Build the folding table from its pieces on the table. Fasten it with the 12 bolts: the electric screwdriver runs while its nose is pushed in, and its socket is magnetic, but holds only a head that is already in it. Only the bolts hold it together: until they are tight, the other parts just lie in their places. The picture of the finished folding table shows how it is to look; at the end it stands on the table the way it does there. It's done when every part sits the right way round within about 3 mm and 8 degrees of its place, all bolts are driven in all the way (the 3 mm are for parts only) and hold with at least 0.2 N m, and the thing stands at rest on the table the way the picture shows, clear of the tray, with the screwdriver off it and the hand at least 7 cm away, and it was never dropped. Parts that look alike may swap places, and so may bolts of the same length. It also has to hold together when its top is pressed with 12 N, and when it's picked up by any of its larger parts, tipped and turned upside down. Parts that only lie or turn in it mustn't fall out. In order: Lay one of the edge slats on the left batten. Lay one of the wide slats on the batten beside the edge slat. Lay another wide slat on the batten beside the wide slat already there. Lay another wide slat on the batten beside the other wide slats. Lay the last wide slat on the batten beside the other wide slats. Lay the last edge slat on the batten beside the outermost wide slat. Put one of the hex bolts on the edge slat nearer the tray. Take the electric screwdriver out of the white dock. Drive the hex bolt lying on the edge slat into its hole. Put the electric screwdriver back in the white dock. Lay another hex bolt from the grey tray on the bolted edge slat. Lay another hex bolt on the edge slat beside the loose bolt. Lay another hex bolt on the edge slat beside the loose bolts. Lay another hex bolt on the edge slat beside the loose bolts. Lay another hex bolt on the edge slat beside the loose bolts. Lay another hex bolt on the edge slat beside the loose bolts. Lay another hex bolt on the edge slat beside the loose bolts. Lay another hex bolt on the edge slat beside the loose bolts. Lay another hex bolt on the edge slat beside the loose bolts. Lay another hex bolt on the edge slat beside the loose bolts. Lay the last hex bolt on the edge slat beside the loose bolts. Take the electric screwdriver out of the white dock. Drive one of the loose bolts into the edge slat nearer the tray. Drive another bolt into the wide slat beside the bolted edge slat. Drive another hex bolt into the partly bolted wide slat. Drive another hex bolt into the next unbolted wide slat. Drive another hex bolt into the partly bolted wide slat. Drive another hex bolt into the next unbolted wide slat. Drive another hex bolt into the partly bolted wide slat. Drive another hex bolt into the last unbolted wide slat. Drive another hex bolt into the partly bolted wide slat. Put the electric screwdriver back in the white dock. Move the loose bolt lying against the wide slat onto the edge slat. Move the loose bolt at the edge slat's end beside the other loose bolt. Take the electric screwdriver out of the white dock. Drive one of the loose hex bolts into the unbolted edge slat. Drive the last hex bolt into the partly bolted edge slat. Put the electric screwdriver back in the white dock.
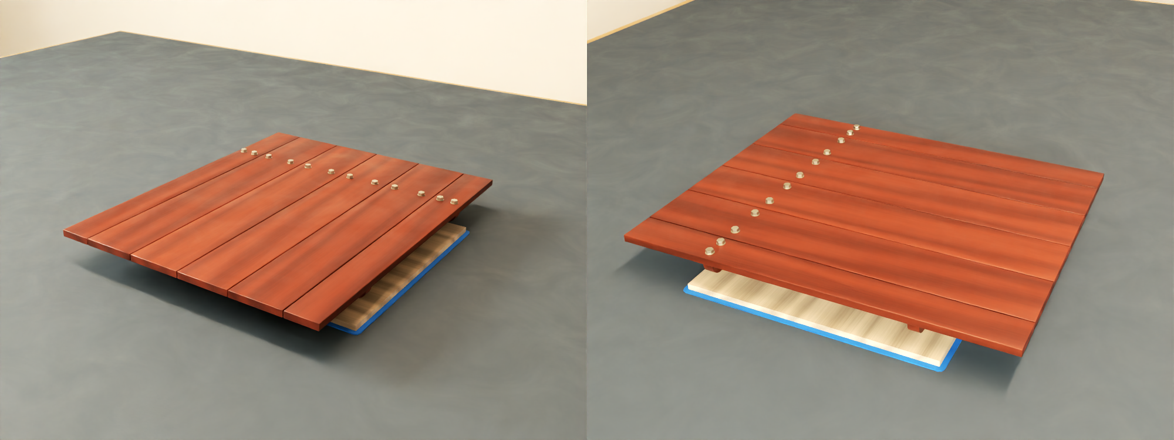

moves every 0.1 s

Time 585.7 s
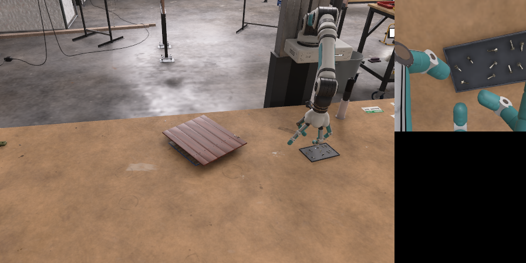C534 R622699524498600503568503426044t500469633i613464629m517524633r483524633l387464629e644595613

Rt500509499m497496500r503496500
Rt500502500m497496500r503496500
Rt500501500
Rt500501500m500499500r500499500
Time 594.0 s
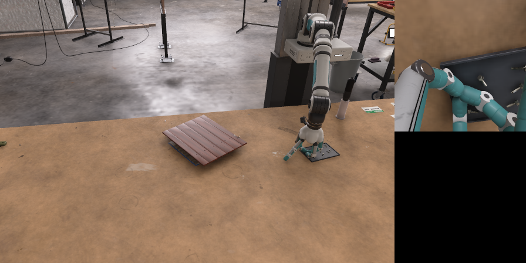C534 R620718522499600502569502427001t500493631i609465633m504504630r492510631l390464632e642609610

Rt500502499i494502505m499500500r502498499l504501504
Ri495502504
R500501501501500501500t500501500i499500501r501499500l499500500
R501501500503500503500t500499500i503499498m500500499r500500499l498499499
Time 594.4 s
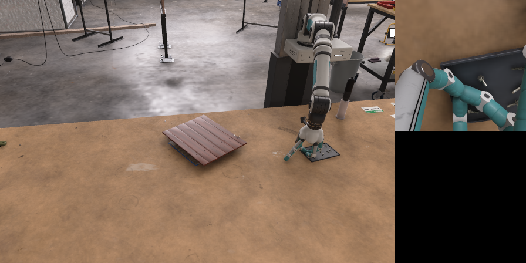C534 R620718522498600502569503427001t500494631i605466636m504504630r492510631l392465634e642610610

R502501500504500503500m500501500r499501500
R501500501502500502500t500499500m501501500
R500496501t500498500i501500499m501502501r499502501
R500490501t500497500i501500499m502503501r498503501
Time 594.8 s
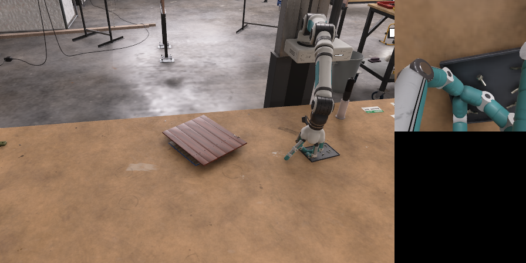C534 R620718522496600505569507428004t500491631i608465634m505505630r491511631l392464633e643612609

R500485501t500494501i503499497m504506501r497504501l499500499
R500484501t500494501m503506501l497499498
R500489501m503505502r499501501l497499497
Rt500497501r501500501l497499497
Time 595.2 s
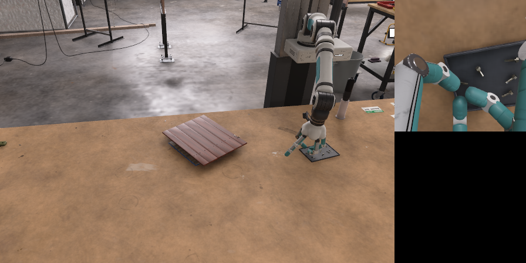C534 R620713522495600505569507428015t500485632i608465634m509511632r489514632l389464631e643608610

R500498501m501502501r501499500
Rr501499500
Rr501499500
hold
R501495501t500496500m502503500r498503500
R501490502t500493500m504506500r496506500
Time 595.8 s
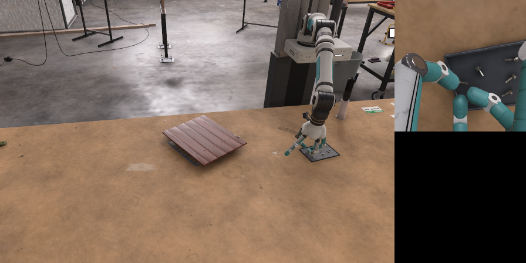C534 R620712522496600505569507428018t500483633i608465634m510513632r490514633l388463629e643608610

R502484507499500499500t500490500m506509500r494508500
R504480516498500498500t500489500m507509500r494509500
R506476522497500498500t500489502m507510502r493509502
R506477524497500497500t500489507m507509507r493509507
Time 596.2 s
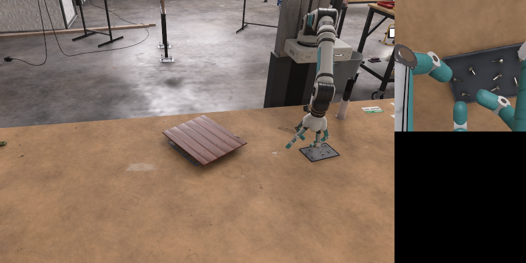C534 R622704527497600502569503427043t500470633i608465634m517524633r483524633l388463629e643593614

R505481521498500497500t500491509m507510510r494509509
R504486516499500498500t500492509m504506509r494508510
R503491510499500499500m504505507
hold
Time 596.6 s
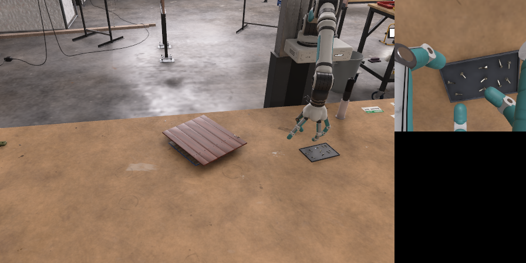C534 R624698534500600499569499427067t500459644i608465634m524533644r475534644l388463629e644582619

R500498501t500499501
hold
Rt500499501
hold
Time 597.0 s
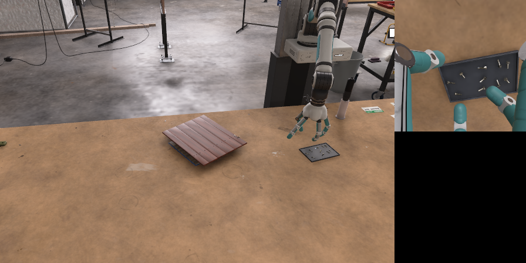C534 R624698534500600500569499427070t500457646i608465634m526535646r475535645l388463629e644582619

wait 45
Rt500500499i505498495m499500499r501499499
R500503498500501500500t500504495m497497495r503497495
R500510494501502501500t500505493m497496493r503495493
R500518488503503502500t500507491m496494491r504494491
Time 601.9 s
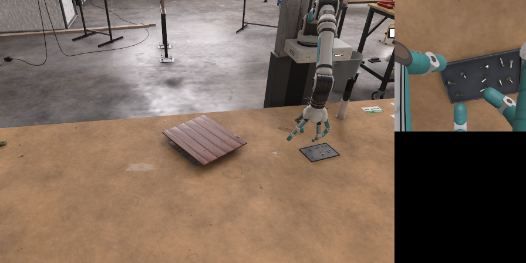C534 R624701532500600501567501426060t500462640i609464632m522531640r478530639l388463629e644585617

R501524484504504503500t500506493
R501523484503504503500t500507494m496495494r504495494
R501518488502503502500t500508497m496494497r504494497
R500510494t500507499m494492498
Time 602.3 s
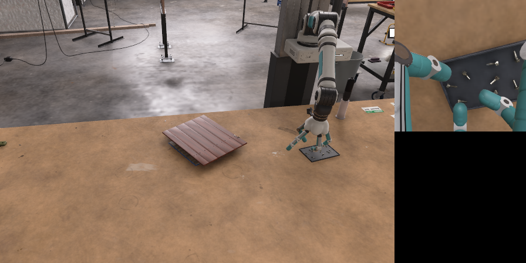C534 R624710526497600506564507423042t500472633i609464632m518524633r483524633l388463629e644600611

Rt500505500m498497499r503497500
Rt500504500m498497500r503496500
Rt500495500i503499497m498497498r502497498l500500501
R501499501500500501500t500506495i501500499m491488495r508489495l503501503
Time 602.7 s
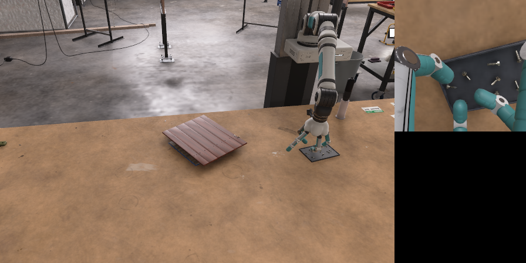C534 R624711526496600505564507423034t500473633i609464632m514519632r486519632l388463629e644601611

Rt500514489i498501501m488483489r511485490l506502505
Rt500519485i496502504m487483486r512483487l506502505
R499499501t500513492i495502504m491488491r509488491l506502505
Rt500506499i496501503m494494497r507493496l506502505
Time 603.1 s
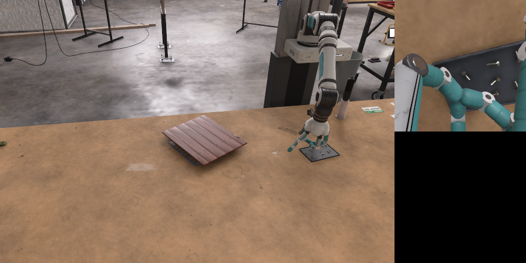C534 R624711526496600506563507423000t500490622i603467638m505503623r494504624l395465635e645601611

Rt500503503m495498500r506497499l506502504
Rt500494508i510497491m505511508r496510508l491498493
Rt500494509m504510508r496509507
Ri509497492r497508505
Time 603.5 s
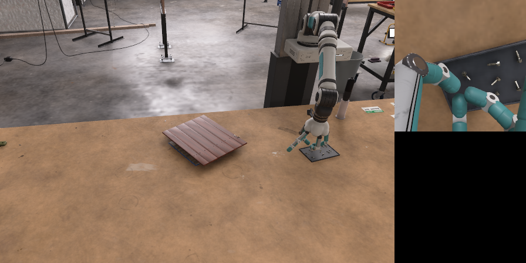C534 R624711526496600506563507423013t500485631i610464631m509511632r491511631l389464631e645601611

Rm501503502r499503502l497499497
hold
hold
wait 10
R501504503
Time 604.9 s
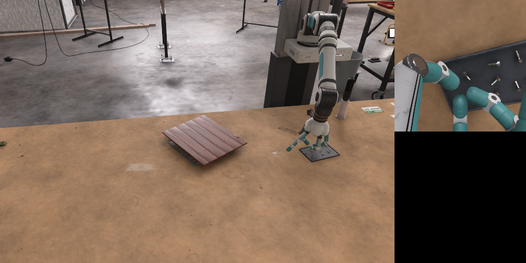C534 R624711526496600506563507423015t500484633i613463629m509512632r491513632l387464629e645601611

R502511505500499499500
R502513505
R501511504500499500500
R501509502
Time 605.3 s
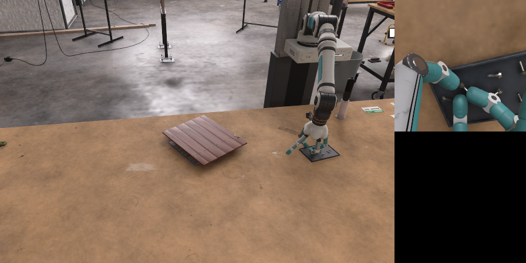C534 R625716527496600506565507424015t500484633i613463629m509512632r491513632l387464629e645603610

R501508502
R500505501
hold
Rt500499500
hold
Rm500501501
Rt500501501m499499501r500499501
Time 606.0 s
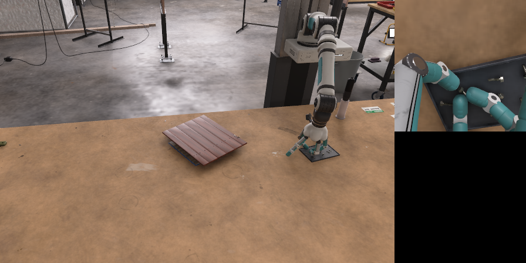C534 R625718527496600505565507424015t500485632i613463629m509512632r491512632l387464629e645604610

R499500502499500499500t500501500m499500500r500499500
R499501502498500498500t500503498i497501503m498498498r502498498l503501503
Rt500505496i494502505m497496497r503496497l506502505
Ri494502505
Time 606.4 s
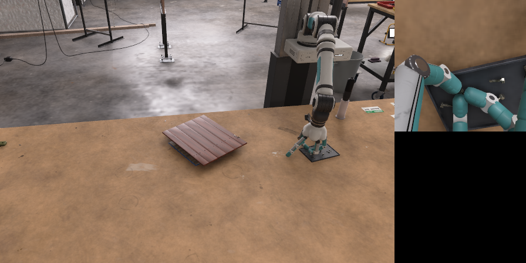C534 R625718527498600504565504424007t500489629i609465633m507509630r493510630l391465633e644603610

R500500501498500499500t500502499i494502505m499498499r501498499l506502505
R500499501498500498500t500499501i494502505m499500500r501500500l506502505
R500499501501500500500t500499502i494502505l506502505
Rl506501504
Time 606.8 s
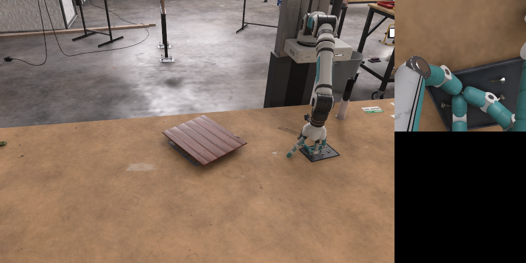C534 R625718527498600504565504424006t500489630i603466637m507509630r493509630l395466636e644603611

Ri498500501r501500500l504501503
Rt500501500i500500499m499500500l503501502
Ri500501500l504501502
Ri497501502l503501502
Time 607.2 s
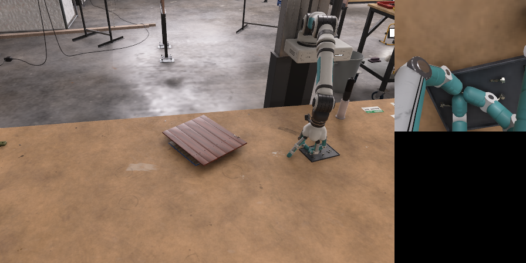C534 R625718527498600504565504424006t500490630i603466637m507509631r493509631l396466636e644603610

R500500502499500500500m499499500r502499500l505501503
R500501502498500499500
hold
R500501502499500499500t500501500
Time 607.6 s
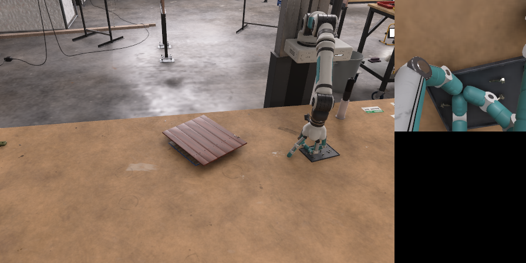C534 R625718527498600502565503424005t500490630i603467637m507508631r493508631l397466637e644602611

Rm498499499
hold
Rr502499499
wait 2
Rt500501500
hold
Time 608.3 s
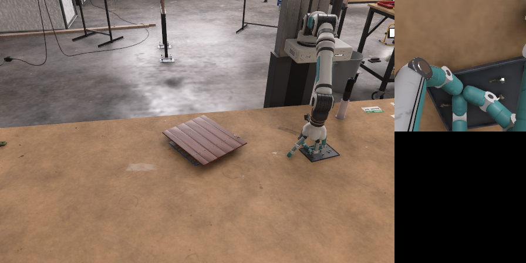C534 R625718527499600502565502424004t500491631i603467637m507508631r493508631l397466637e644602611

hold
R501500501
R501497501
R501492501i497501502
